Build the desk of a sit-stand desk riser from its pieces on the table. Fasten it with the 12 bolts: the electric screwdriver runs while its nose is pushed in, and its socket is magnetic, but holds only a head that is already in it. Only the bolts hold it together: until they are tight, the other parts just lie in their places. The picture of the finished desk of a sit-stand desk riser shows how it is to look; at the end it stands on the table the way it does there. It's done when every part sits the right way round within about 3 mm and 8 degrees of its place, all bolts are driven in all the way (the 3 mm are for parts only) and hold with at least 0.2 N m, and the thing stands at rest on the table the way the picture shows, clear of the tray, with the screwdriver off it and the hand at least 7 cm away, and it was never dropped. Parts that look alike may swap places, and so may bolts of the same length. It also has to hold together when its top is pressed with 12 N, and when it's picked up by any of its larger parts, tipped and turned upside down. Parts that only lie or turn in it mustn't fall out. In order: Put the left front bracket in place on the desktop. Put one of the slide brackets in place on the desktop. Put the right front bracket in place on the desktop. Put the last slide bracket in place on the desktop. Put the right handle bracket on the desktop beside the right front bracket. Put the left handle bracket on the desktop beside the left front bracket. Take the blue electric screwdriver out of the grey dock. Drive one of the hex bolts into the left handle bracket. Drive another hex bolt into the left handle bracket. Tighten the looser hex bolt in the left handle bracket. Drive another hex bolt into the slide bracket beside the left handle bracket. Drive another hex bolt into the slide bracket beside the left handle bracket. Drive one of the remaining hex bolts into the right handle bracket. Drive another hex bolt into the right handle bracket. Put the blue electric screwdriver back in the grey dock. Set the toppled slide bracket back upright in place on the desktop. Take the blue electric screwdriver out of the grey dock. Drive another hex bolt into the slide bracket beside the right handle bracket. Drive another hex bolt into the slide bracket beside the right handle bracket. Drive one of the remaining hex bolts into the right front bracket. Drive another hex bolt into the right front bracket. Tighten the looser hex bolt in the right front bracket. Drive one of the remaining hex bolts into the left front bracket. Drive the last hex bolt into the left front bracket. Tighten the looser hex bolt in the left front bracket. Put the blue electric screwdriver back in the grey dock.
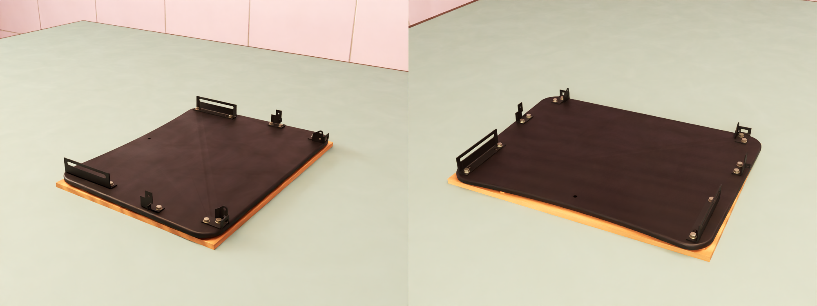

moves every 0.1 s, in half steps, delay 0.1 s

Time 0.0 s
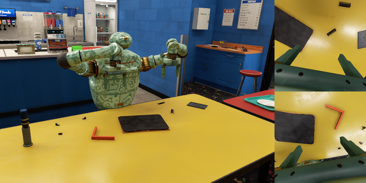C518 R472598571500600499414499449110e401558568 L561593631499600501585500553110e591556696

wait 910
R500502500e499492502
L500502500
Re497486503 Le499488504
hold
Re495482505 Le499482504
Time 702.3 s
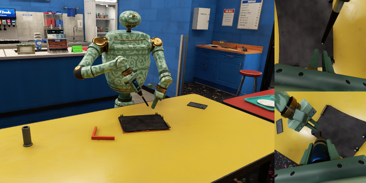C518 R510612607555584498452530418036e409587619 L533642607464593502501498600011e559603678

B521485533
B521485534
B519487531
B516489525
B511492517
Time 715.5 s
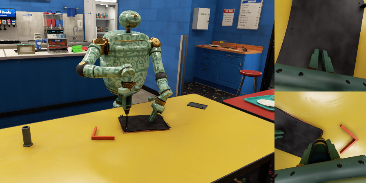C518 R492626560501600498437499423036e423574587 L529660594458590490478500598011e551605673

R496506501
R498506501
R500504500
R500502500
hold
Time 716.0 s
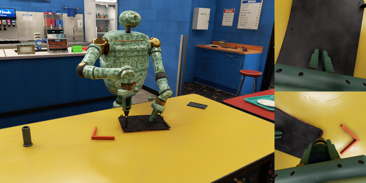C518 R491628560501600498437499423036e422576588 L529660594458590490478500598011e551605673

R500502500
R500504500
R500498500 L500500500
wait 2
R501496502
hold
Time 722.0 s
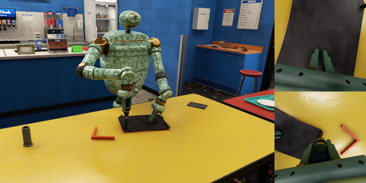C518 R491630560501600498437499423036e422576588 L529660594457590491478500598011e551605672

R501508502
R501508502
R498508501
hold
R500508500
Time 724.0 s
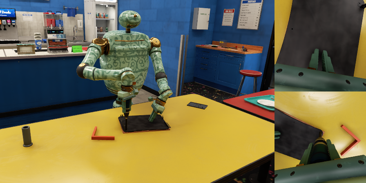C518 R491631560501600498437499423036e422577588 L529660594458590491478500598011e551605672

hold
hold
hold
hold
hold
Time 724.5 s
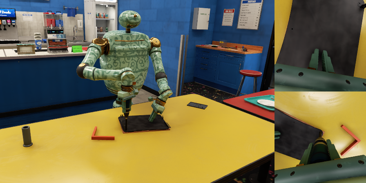C518 R491631560501600498437499423036e422577588 L529660594458590491478500598011e551605672

hold
hold
hold
hold
hold
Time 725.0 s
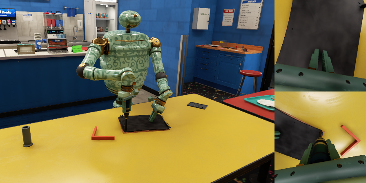C518 R491631560501600498437499422036e423577588 L529660594457590491478500598011e551605672

hold
hold
hold
hold
hold
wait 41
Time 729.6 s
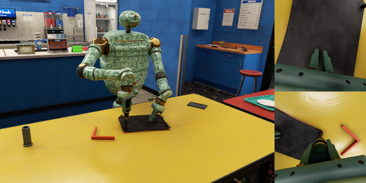C518 R491631560501600498437499423036e422577588 L529660594458590491478500598011e551605672

hold
hold
hold
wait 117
R500502500
R500492500
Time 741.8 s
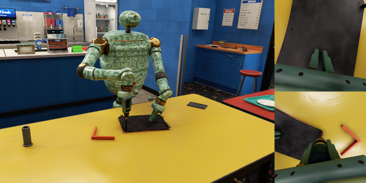C518 R491631560501600498437499423036e422577588 L529660594458590491478500598011e551605672

R502476499
R508446500
R511428501
R507452502
hold
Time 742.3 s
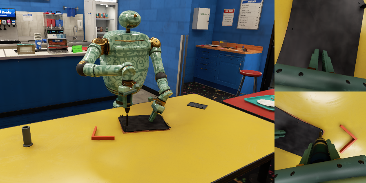C518 R493621560501600498437499423036e423572586 L529660594457590491478500598011e551605672

R500496500 L499496502
L502486506
L506472515498504499500
L515466531497508497500
L529470552497512495500
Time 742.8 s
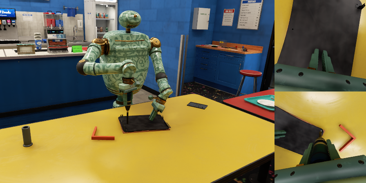C518 R493619559501600498437500423036e423571586 L530657595458590490479501598011e552607674

L538480571494516493500
L545490583494520493500
L547494589496522493500
L549496590495522491500
L551498590495522491500
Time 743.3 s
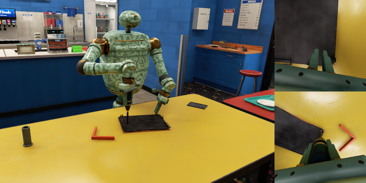C518 R493619560501600498437500423036e423571586 L540652614463592491494507600011e561615692

L552498592495524491500
L550500592495526491503e537504583
L552500592495528491500
L554500591495530489496
L557500590495532489500e531488585
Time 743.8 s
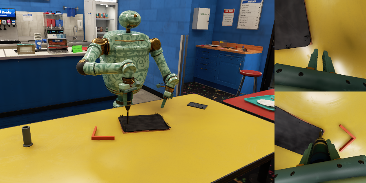C518 R493619560501600498437500423036e423571586 L553651639470595493518513598014e572616714

L560500583495532489500
L568500575496534486500
L576500567496536486500e524476560
L583500556496538486500
L588500549498538486500e517476541
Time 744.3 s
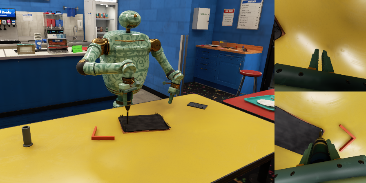C518 R493619560501600498437500423036e423571586 L571651661480598496549514586010e580611736

L593502545499536488500
L594506541499534488500e511484526
L594512533499530488500
L595518528499528490500
L596520526501526489500e503496497
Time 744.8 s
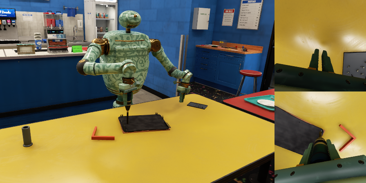C518 R493619560501600498437499423036e423571586 L595653672490599498576509565010e584606744

L596520526501526489500
L589518524500524492500
L579516518500520492500
L557512512500516492500e505502486
L535506507500510494500
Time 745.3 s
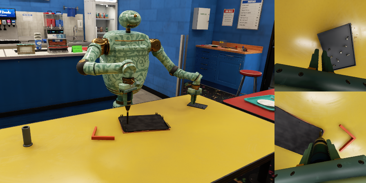C518 R493619560501600498437499423036e423571586 L620658679497600501589503545010e586604743

L515502502
L504500501
hold
hold
hold
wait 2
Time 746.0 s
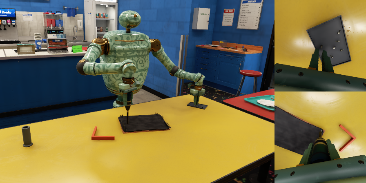C518 R493619560501600498437499423036e423571586 L625659680499600501591500541010e586605741

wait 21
L499500502
L498500507
L495502512500498500500
L492502517
L491504519500498500500
L494506518
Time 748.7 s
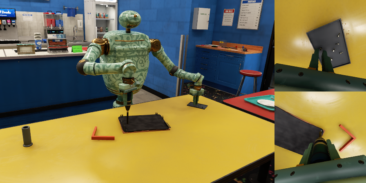C518 R493619560501600498437500423036e423571586 L624660682499600501591500542010e586605744

L495508514500498500500
L497508505
L498510501
L498510501
L499508502
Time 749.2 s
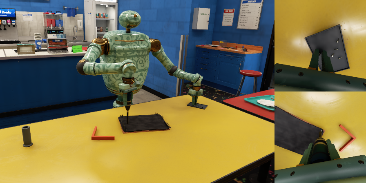C518 R493619560501600498437499423036e423571586 L623662685499600501590500543010e584605746

L499506502
hold
hold
L500498500500500500497
hold
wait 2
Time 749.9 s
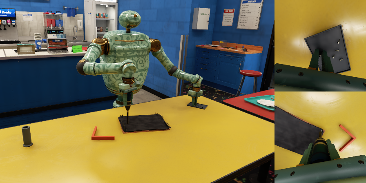C518 R493619560501600498437499423036e423571586 L623664685499600501590500543010e584605746

hold
hold
L498500501500500500497
hold
hold
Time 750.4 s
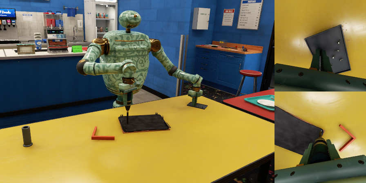C518 R493619560501600498437499423036e423571586 L622664685499600501590500543006e584606746

L501500502
L501500502500500500507
L503498505
L505498509
L507500511
L506500513
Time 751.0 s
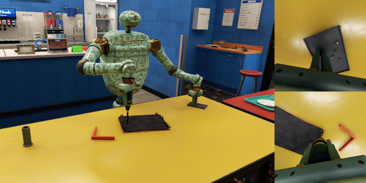C518 R493619560501600498437500423036e423571586 L623664686499600501590500543006e584605746

L505500511
L504502507
hold
L499502502500500500515
L498502501500500500505
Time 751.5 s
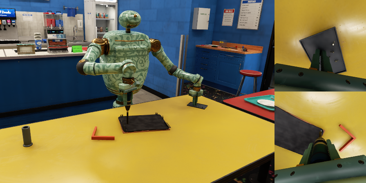C518 R493619560501600498437500423036e423571586 L624664688499600501590500543006e584605748

hold
hold
L500494500
L501484498496500499500
L504478493488500495503
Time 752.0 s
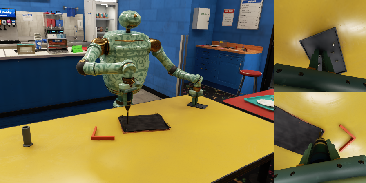C518 R493619560501600498437499423036e423571586 L624664688499600501590500543011e584605748

L507484481478500489500e479510516
L510490477474500488495
L507494486
L503498497495500497500
hold
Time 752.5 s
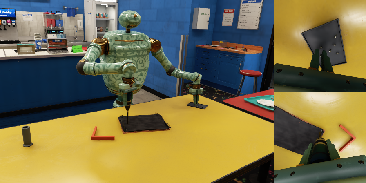C518 R493619560501600498437500423036e423571586 L626660684506599486590501543008e581606751

hold
hold
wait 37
L500504500500498500500
L499512498
L499516498500498500500
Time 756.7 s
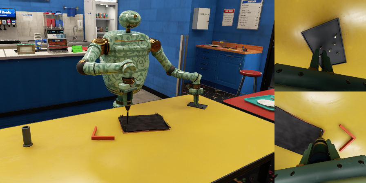C518 R493619560501600498437499423036e423571586 L626661683507599485590500544008e580606751

L501514502
L499508502
L499502502
hold
hold
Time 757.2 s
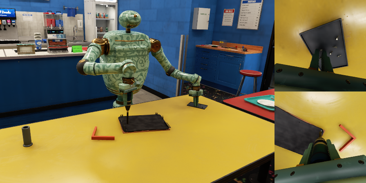C518 R493619560501600498437499423036e423571586 L626664683507599485590501545008e579607750

hold
hold
hold
hold
hold
hold
hold
hold
hold
hold
hold
hold
hold
hold
hold
hold
hold
hold
hold
hold
hold
L500500500500500500491
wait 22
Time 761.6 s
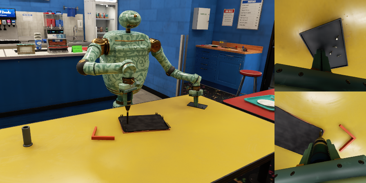C518 R493619560501600498437499423036e423571586 L626664683507599485590500545001e580607750

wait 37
L500494500
L500488500
L498474499500498500500
L492462494501496502500
L480458480498488507500
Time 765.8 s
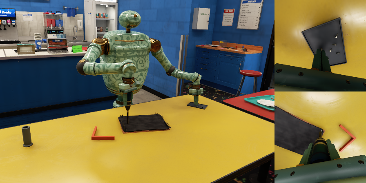C518 R493619560501600498437499423036e423571586 L626660683507599485589501546001e580606751

L466462466497478511500
R500498500 L449472449496468518500e506510469
L437484436496460524500
R506494507501498498500 L431492429499458525500
R515490517503494495500 L429492428499458525500e496518445
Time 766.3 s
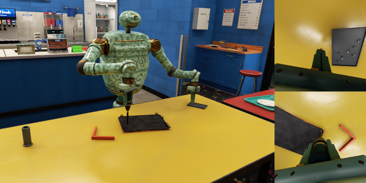C518 R493619560501600498437500423036e423571586 L614652670496599484572514568001e583607745

R529486530505486488500 L429494428500456525500
R545482544506478484500 L431498427502456524500
R555480551507476481500 L431498427502456524500e488516441
R562480552507474480500 L430498426503456526500
R562482552506474478500 L428496426505458526500
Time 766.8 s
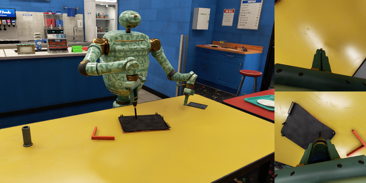C518 R505615570514599505452512413036e426572586 L595651649481596481533525591001e581611729

R560486552504474478500 L429494428507458525500e479512437
R559486557504474476500 L429492430509458525500
R561484556504476476500e526532512 L430490432509458527500
R560486554502476477500 L430488434511458526500
R560490554501476475500 L430488432513460525500e471502439
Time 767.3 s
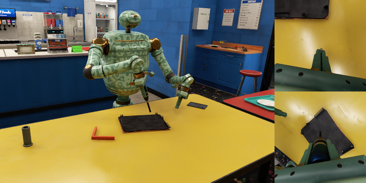C518 R522612585533593515478523405036e432578588 L576650629466591478489519598001e576614712

R558490555499476473500 L434488433513462525500
R556492553500476475500 L440488437513464524500
R552498548499480480500 L454490452509472518500
R544504540499486482500 L471492470505484511500
R528506528499492488500 L486496487503492505500
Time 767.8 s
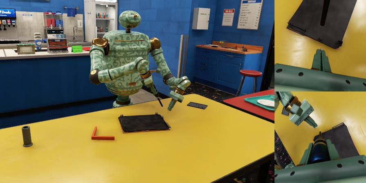C518 R538610600548585523504525403036e441587593 L561647613454586476457502590001e569613697

R514506513 L495498495
hold
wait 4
R500498500
hold
hold
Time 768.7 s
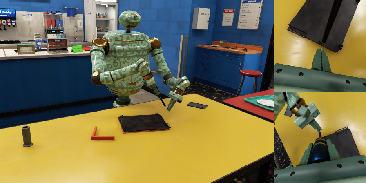C518 R541612602550583524507524403036e443590595 L560647612454585476455501589001e569613695

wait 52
R501500502504506501500
R502510506515524502500
R504520507526542505500
R503524505529548509500
R503520505527542507500e493520514
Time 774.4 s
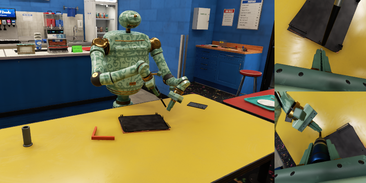C518 R541615602553582524489535407036e442592596 L560647612454585476455501589001e569613695

R501510504515524502500
L501496502
hold
hold
R498498501
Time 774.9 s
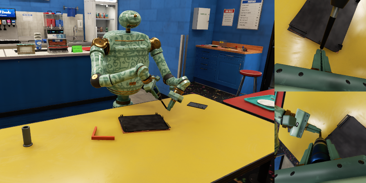C518 R542618603555580523470545416036e441594598 L560647612454585476455501589001e569613695

L498500501
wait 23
R501500502
hold
R501502504
R503504503
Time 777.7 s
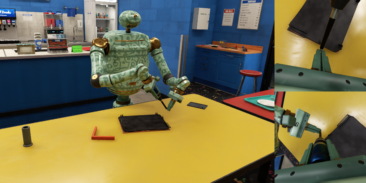C518 R542618603555580523470545416036e441595598 L560647612454585476455501589001e569613695

R503506503498498501500
R503504503496494499500
R501502502495492497500
R501502502498496499500
R501500502505508503500
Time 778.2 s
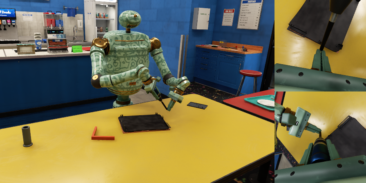C518 R543620603555580524474543413036e442595599 L560647612454586476455500589001e569613695

R501500502507514504500
R501500502507510502500
R501502502500498500500
R501502502488482495500
R501500502481472491500
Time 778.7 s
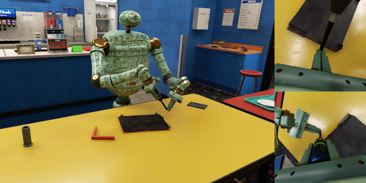C518 R543620603555580524471545415036e442595599 L560647612454586477455500589001e569613695

R501500502478466489500
R501500502479466491500
R501500504484476494500
R501500504491486496500
hold
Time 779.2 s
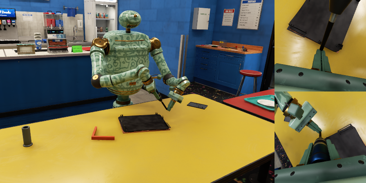C518 R543620604555580524498530405036e442595599 L560647612454586477455500589001e569613695

hold
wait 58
L498496501498500501515
R501498502 L498496501498500501510
R498498501
R498498501
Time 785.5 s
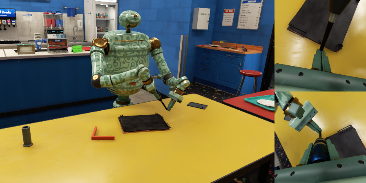C518 R543619604554580524499530404036e442595599 L560647612454586476455501589001e569613695

R498498501
R496492501 L500498500
R493484498
R491478496499502504500
R489476497498502509500
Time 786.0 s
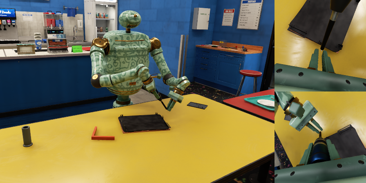C518 R542618603554580524499530404036e441594598 L560647612454585476455501589011e569613695

R493482498498502507500 L503492503
L504486507499502498500e501502502
L497484519495508491500
L483486536489518482500
L463498554483530469500
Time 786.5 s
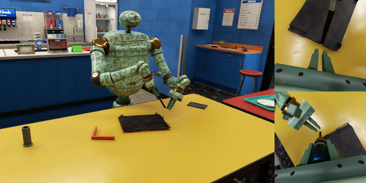C518 R541615603551583523496529404036e442591596 L561645613456586476458504590011e569614697

L442510563479538460500
L430516556480544456500e464530557
L429516544483548453500
L430516523487548452500
L431518504491548453500
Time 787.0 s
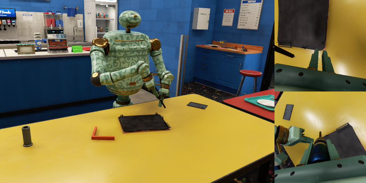C518 R541615603551583523496528404036e442591596 L545646627481594471499529596011e562621712

L431518481495548452500
R501496502499500502500 L434516462499548451500
R508496508496506516500 L441516443502548452500
R520498513492512533500 L448518431504546453500
R529504515487516543500 L459524432506538461500
